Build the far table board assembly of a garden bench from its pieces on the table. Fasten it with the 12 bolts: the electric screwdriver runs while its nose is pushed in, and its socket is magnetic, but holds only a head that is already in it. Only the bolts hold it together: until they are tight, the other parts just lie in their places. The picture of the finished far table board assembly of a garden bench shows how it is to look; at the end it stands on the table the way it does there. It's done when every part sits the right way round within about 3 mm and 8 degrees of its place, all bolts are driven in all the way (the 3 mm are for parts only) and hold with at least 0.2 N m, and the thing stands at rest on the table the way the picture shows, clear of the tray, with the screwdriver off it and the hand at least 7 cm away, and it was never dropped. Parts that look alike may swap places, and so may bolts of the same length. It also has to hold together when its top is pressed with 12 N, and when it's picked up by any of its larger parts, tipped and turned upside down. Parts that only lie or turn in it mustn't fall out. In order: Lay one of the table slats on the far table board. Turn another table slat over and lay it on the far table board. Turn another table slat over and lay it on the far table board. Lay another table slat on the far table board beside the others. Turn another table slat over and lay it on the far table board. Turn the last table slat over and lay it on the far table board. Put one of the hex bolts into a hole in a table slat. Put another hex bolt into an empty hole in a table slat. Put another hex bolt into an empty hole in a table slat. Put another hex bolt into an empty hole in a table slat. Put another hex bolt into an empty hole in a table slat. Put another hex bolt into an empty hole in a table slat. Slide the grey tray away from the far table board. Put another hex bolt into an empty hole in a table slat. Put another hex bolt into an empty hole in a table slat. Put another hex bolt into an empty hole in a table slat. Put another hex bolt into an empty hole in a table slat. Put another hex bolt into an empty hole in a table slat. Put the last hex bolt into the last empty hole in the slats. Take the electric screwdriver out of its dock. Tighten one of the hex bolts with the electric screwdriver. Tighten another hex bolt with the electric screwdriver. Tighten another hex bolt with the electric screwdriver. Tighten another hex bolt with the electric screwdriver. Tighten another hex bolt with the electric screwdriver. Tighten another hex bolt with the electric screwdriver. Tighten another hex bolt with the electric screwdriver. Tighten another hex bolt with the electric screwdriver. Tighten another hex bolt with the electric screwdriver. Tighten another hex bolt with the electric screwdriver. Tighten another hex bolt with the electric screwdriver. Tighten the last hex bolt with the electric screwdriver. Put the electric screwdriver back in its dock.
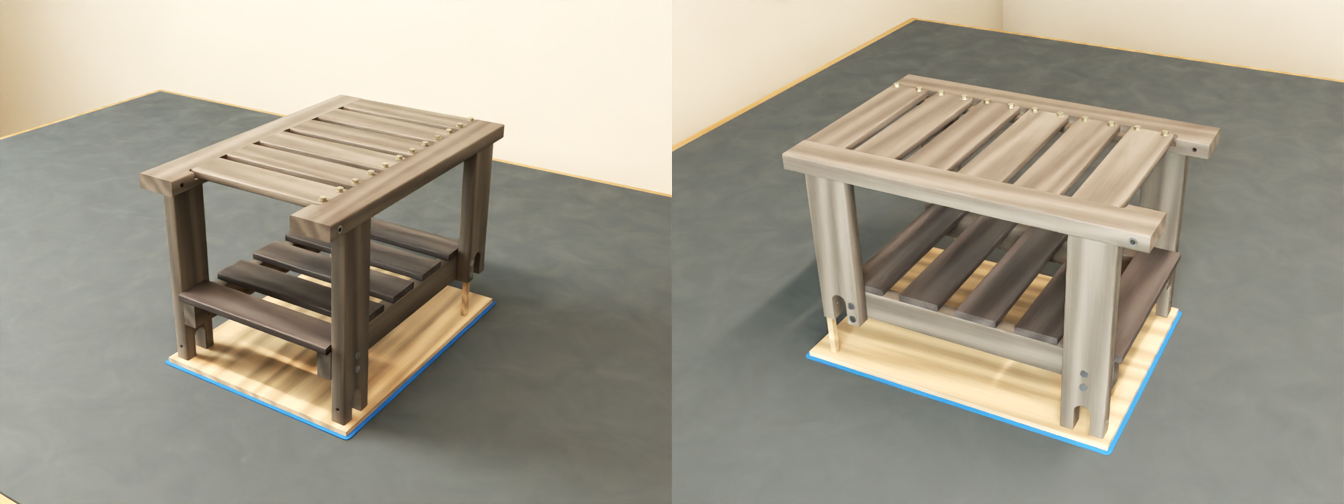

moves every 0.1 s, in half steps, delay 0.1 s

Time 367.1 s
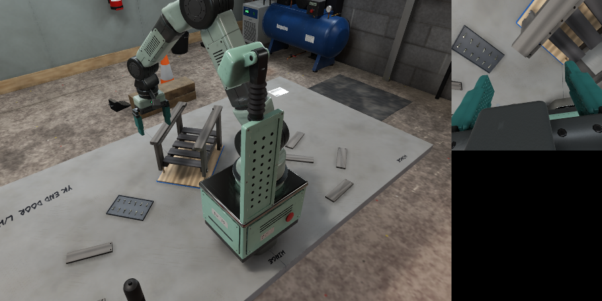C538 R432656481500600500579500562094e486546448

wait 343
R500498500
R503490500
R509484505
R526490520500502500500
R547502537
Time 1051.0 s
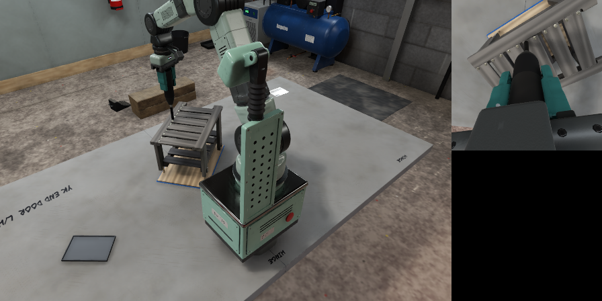C538 R442634518500600499553501585037e493548461

hold
hold
hold
hold
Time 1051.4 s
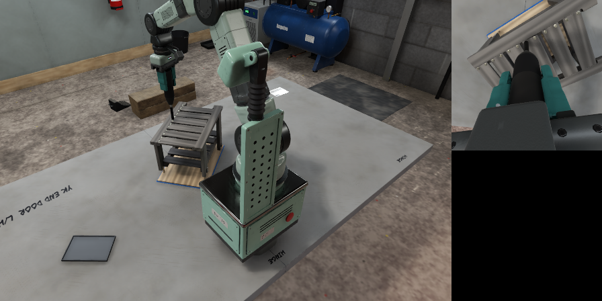C538 R442634518500600499553501585037e493548461

hold
hold
hold
hold
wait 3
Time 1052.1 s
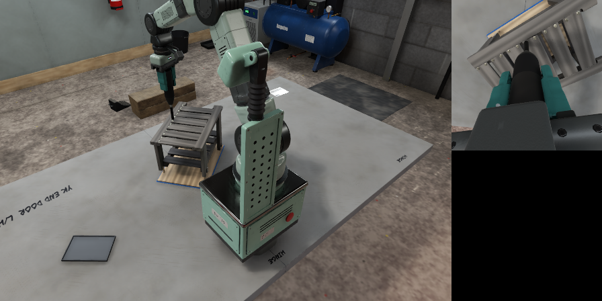C538 R442634518500600499553501585037e493548461

hold
hold
hold
hold
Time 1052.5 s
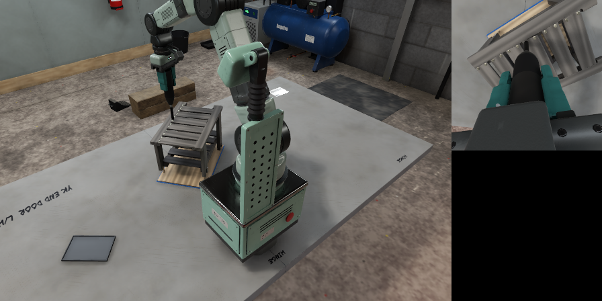C538 R442634518500600499553501585037e493548461

hold
hold
hold
hold
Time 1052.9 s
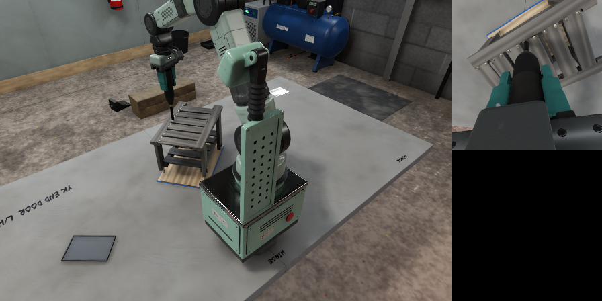C538 R442634518500600499553501585037e493548461

hold
hold
hold
hold
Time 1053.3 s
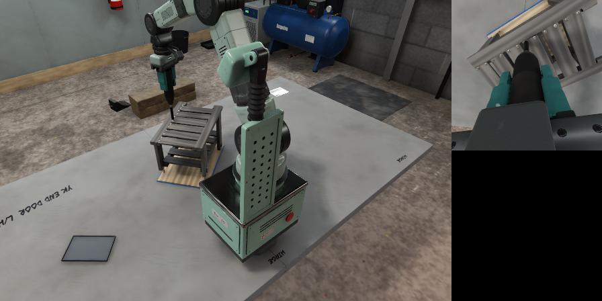C538 R442634518500600499553501585037e493548461

hold
hold
hold
hold
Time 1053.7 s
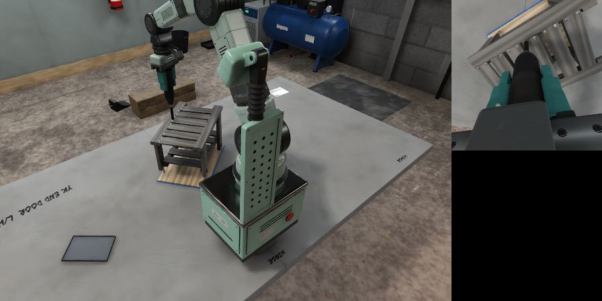C538 R442634518500600499553501585037e493548461

hold
hold
hold
hold
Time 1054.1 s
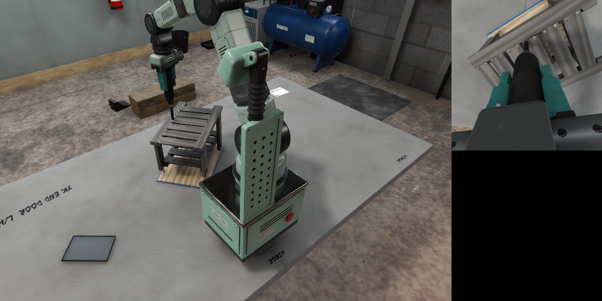C538 R442634518500600499553501585037e493548461

hold
hold
hold
hold
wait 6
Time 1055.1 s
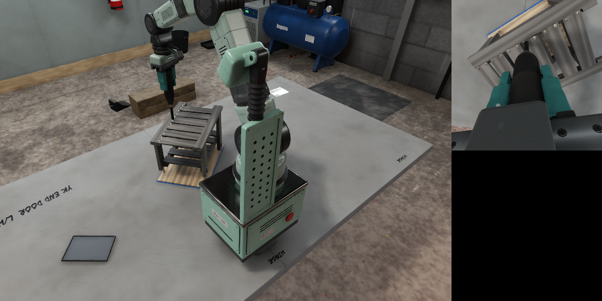C538 R442634518500600499553501585037e493548461

hold
hold
hold
hold
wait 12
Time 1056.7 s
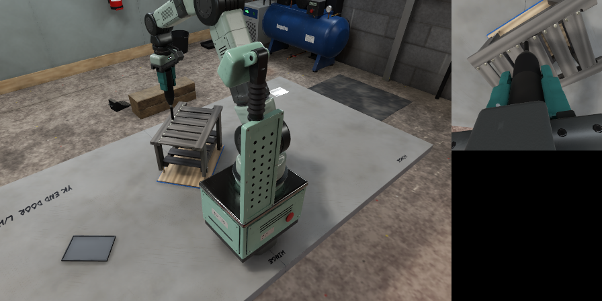C538 R442634518500600499553501585037e493548461

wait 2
R500498500
R500494500
R500492500
R500488500
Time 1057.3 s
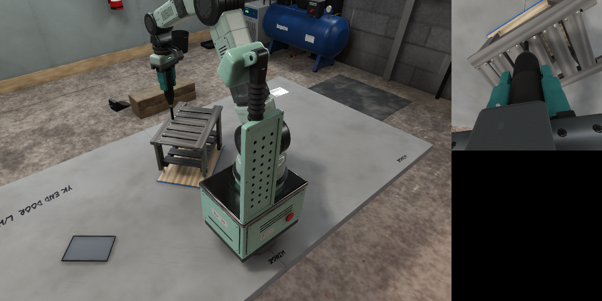C538 R442634518500600500553500585037e493548461

R498486501
R496486501
R494488502
R496490501
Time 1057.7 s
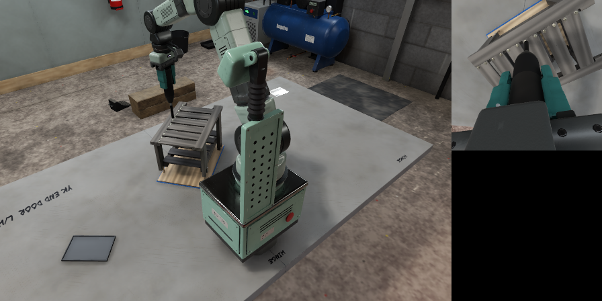C538 R442632518500600500553500585037e493548461

R497494500
hold
hold
hold
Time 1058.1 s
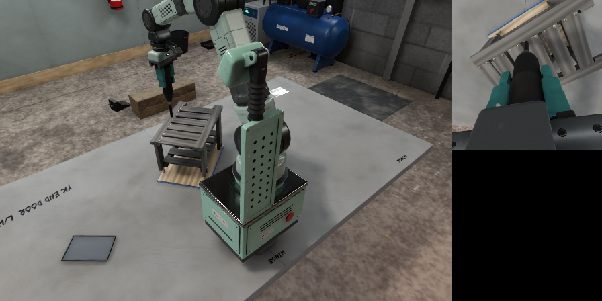C538 R441631518500600500553500585037e493548461

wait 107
R503502498
R505506496
R505508496
R502506499
R500506500
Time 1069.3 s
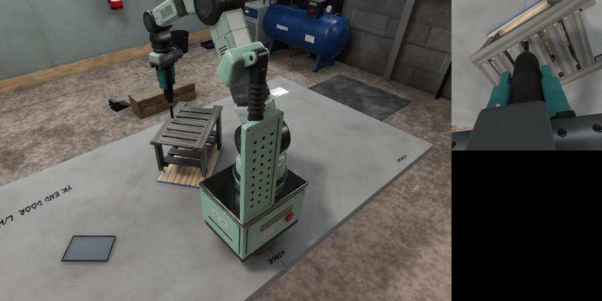C538 R442632517500600500553500585037e493548460

R500504500
R500502500
R500502500
hold
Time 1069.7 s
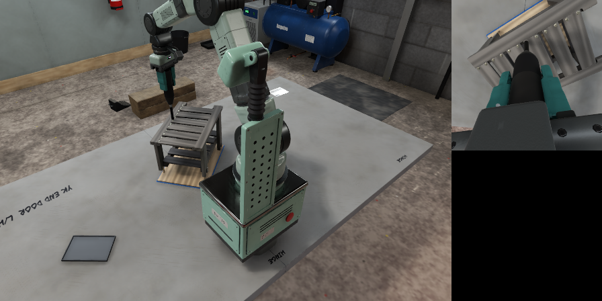C538 R442634517500600500553500585037e493548461

R500500500
R500500500
hold
hold
hold
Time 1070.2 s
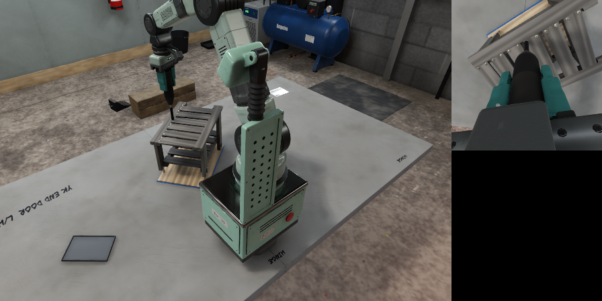C538 R442634517500600500553500585037e493548461

hold
hold
hold
hold
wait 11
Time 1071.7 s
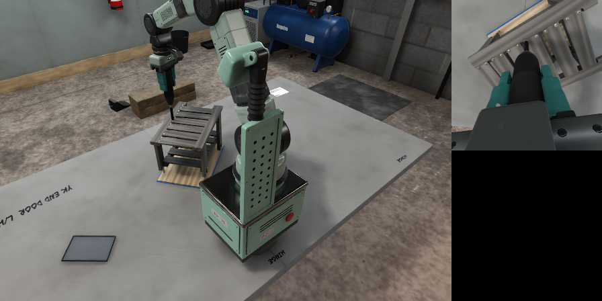C538 R442634517500600500553500585037e493548461

hold
hold
hold
hold
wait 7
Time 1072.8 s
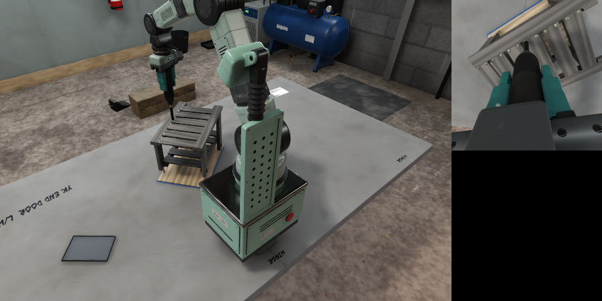C538 R442634517500600500553500585037e493548461

hold
hold
hold
hold
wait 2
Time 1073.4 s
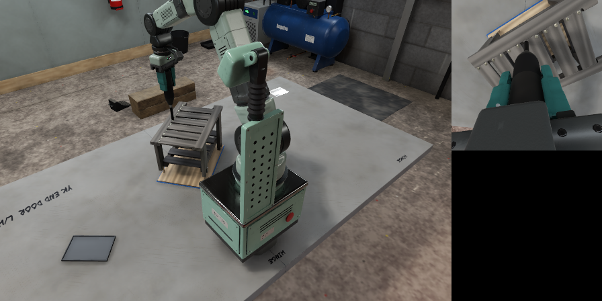C538 R442634517500600500553500585037e493548461

hold
hold
hold
hold
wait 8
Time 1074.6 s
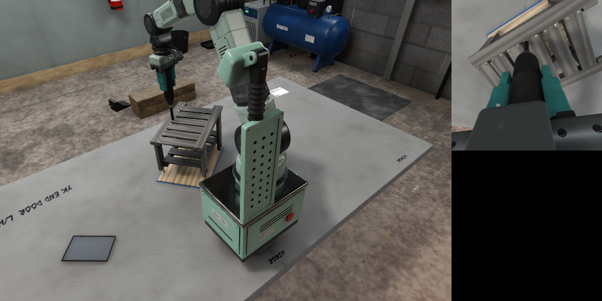C538 R442634517500600500553500585037e493548461

hold
R500500503
hold
hold
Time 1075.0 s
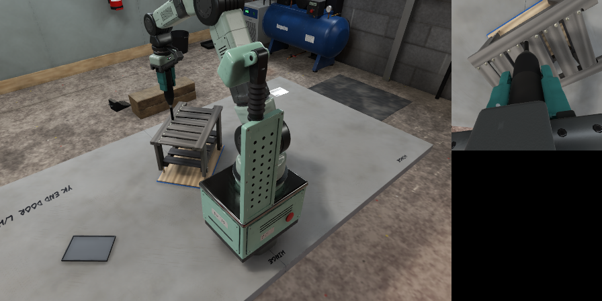C538 R442634517500600500553500585037e493548461

R500500503
hold
hold
hold
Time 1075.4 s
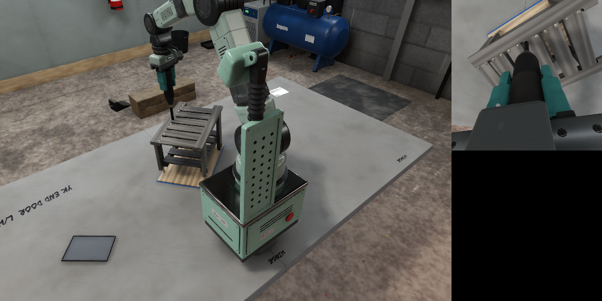C538 R442634518500600499553501585037e493548461

hold
hold
hold
hold
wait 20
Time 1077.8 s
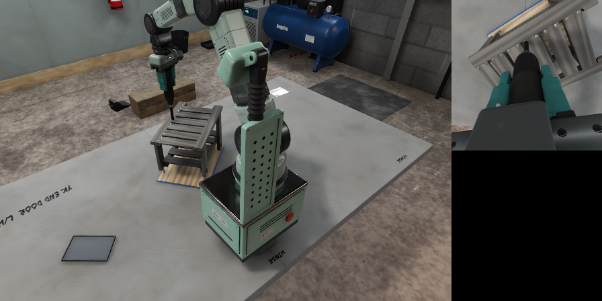C538 R442634518500600499553501585037e493548461

hold
hold
hold
hold
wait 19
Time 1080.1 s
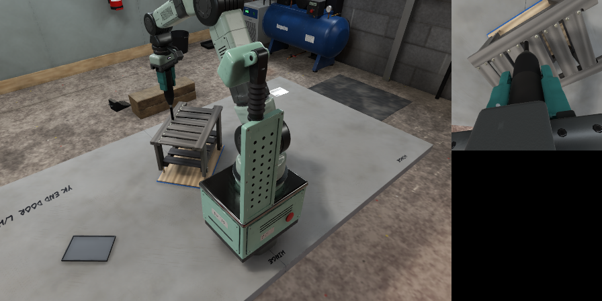C538 R442634518500600499553501585037e493548461

R500500503
hold
R501500504
hold
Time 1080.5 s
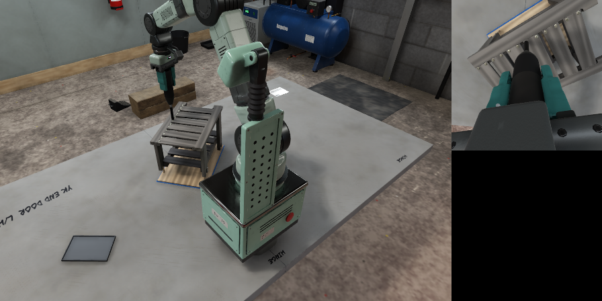C538 R442634518500600499553501585037e493548461

hold
hold
hold
hold
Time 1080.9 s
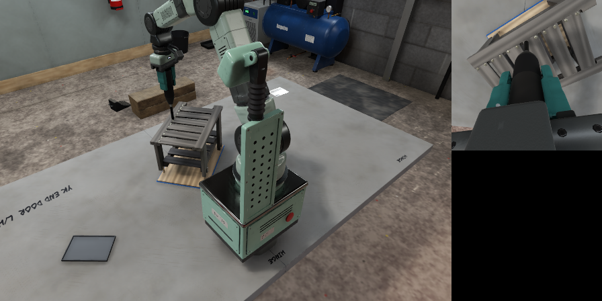C538 R442634518500600499553500585037e493548461

hold
hold
hold
hold
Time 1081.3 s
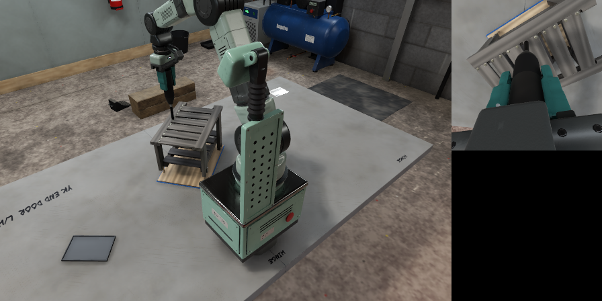C538 R442634518500600499553500585037e493548461

hold
hold
hold
hold
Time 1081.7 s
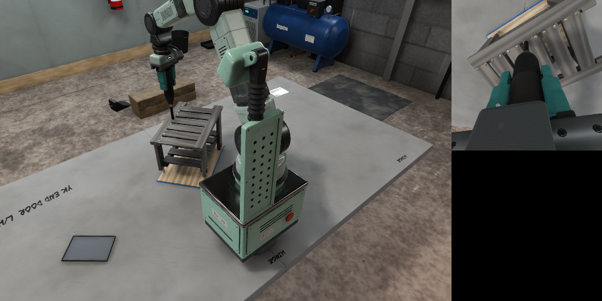C538 R442634518500600499553500585037e493548461

hold
hold
hold
hold
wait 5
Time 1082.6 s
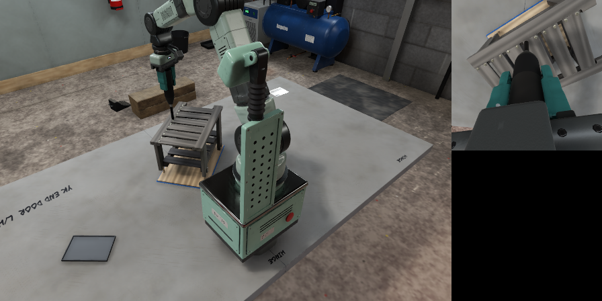C538 R442634518500600499553500585037e493548461

hold
hold
hold
hold
hold
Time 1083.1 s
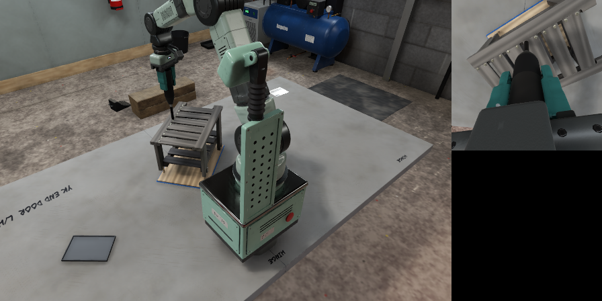C538 R442634518500600499553500585037e493548461

hold
hold
hold
hold
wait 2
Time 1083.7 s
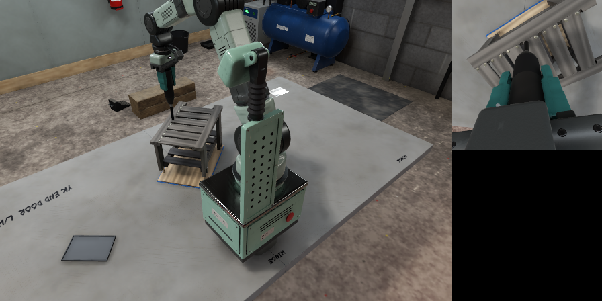C538 R442634518500600499553500585037e493548461

hold
hold
hold
hold
hold
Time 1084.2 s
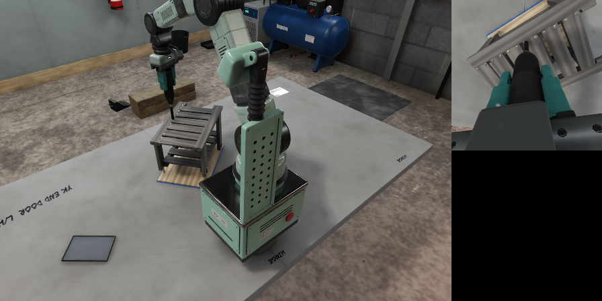C538 R442634518500600499553500585037e493548461

hold
hold
hold
hold
